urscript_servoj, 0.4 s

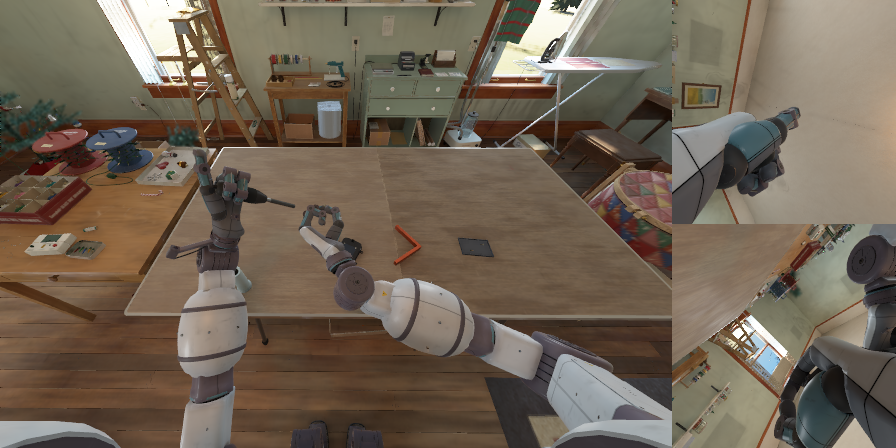R joints 41 34 -66 124 -57 -47 -15, 613 29 1037, 95 -20 23, 21 98 -4, 0, tips 25 50 132, 28 66 134, 9 54 83. L joints 13 4 9 117 146 -56 3, 496 181 1218, -30 -64 71, -91 -4 -42, 0, tips 87 -116 98, 31 -47 93, 7 -45 86. Torso joints 523. Base. Head 0 50. Camera 161 0 1492, 64 0 -77, 0 -100 0
servoj([0.7097, 0.5912, -1.1486, 2.1673, -0.9996, -0.8122, -0.2647]) # right
rq_move(255) # right
set_thumb([0.025, 0.050, 0.132]) # right
set_index([0.028, 0.066, 0.134]) # right
set_middle([0.009, 0.054, 0.083]) # right
servoj([0.2317, 0.0710, 0.1509, 2.0353, 2.5549, -0.9736, 0.0473]) # left
rq_move(255) # left
set_thumb([0.087, -0.116, 0.098]) # left
set_index([0.031, -0.047, 0.093]) # left
set_middle([0.007, -0.045, 0.086]) # left
set_torso([0.523])
set_base([0.000, 0.000, 0.0000])
set_head([0.0002, 0.8740])

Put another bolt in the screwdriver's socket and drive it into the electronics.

servoj([0.8466, 0.6154, -1.2695, 2.1610, -0.8076, -0.7414, -0.4885]) # right
rq_move(254) # right
set_thumb([0.025, 0.053, 0.131]) # right
set_index([0.028, 0.064, 0.133]) # right
set_middle([0.009, 0.055, 0.083]) # right
servoj([0.2348, 0.0725, 0.1512, 2.0375, 2.5543, -0.9743, 0.0468]) # left
set_thumb([0.083, -0.118, 0.098]) # left
set_index([0.032, -0.048, 0.088]) # left
set_middle([0.007, -0.047, 0.082]) # left
set_base([0.000, 0.000, 0.0001])
set_head([0.0019, 0.8763])
